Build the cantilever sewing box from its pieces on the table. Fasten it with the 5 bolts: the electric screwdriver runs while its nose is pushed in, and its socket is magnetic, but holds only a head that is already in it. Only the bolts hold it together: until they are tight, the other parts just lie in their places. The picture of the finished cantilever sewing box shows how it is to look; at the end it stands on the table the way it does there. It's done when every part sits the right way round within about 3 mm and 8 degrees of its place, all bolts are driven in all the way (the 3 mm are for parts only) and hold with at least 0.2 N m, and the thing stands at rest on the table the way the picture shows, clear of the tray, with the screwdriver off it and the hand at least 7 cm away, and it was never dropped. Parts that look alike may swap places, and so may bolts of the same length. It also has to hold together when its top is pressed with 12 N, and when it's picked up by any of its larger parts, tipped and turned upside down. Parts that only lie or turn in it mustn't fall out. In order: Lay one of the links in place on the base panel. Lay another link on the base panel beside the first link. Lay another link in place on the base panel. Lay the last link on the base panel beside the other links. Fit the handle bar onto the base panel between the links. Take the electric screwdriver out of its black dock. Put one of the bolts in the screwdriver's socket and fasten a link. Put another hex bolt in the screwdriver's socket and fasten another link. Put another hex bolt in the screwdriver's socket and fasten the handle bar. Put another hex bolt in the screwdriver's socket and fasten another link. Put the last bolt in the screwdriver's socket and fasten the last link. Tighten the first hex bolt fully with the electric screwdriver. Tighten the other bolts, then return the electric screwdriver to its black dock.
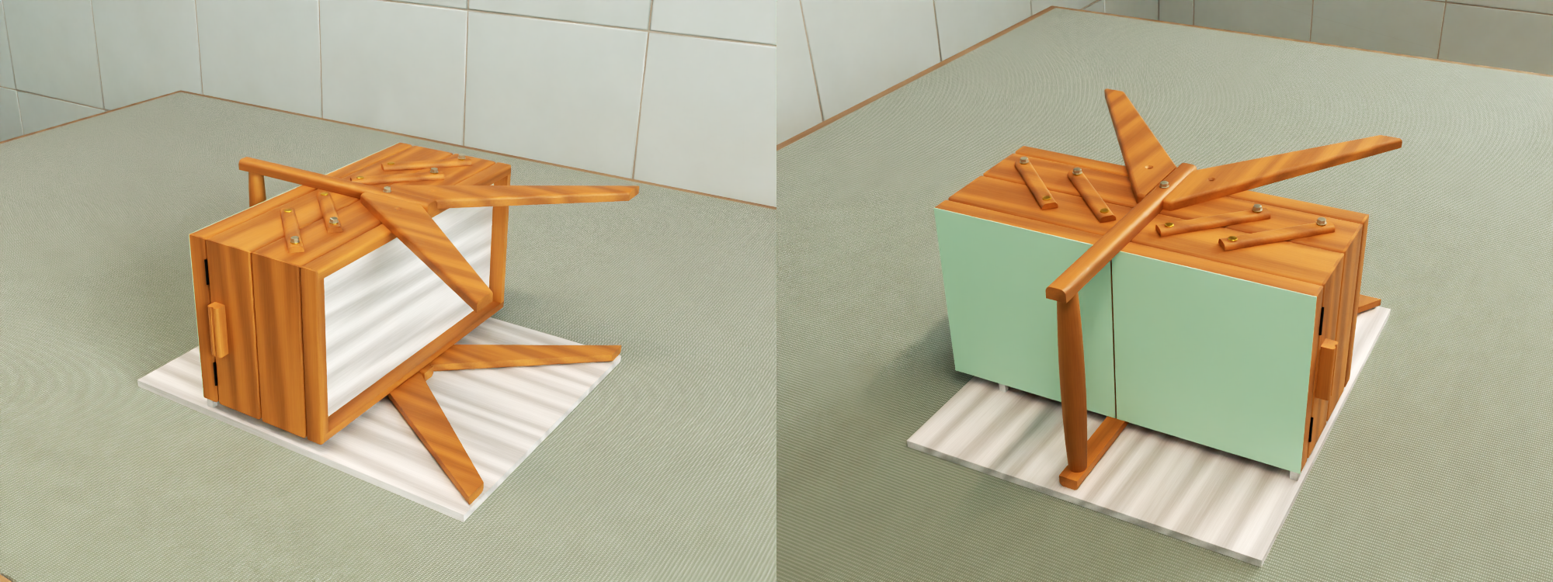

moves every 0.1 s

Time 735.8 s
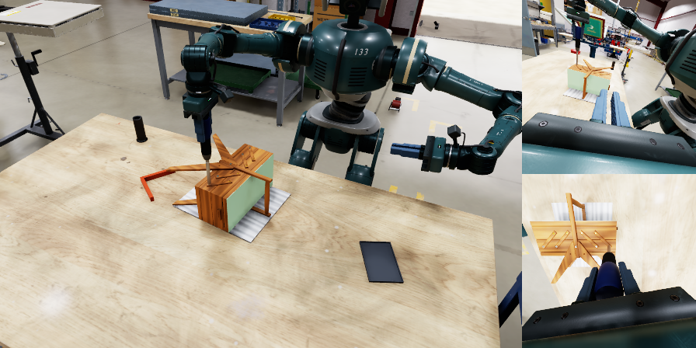C537 R462632464501600500465500407034e469591537 L591638460410513543543500590009e688623494

R500504501500518500500
R499504500501518499500
R498504500501518499500
R499506501501511500500
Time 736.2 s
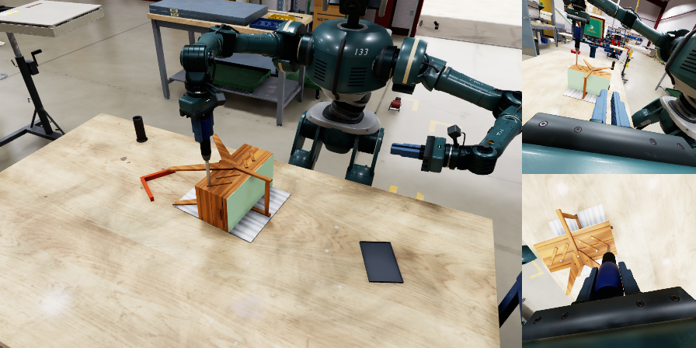C537 R462632464501600498441499419034e469591538 L591638460410513543543500590009e688623494

R500507502
R501508502
R501509500
hold
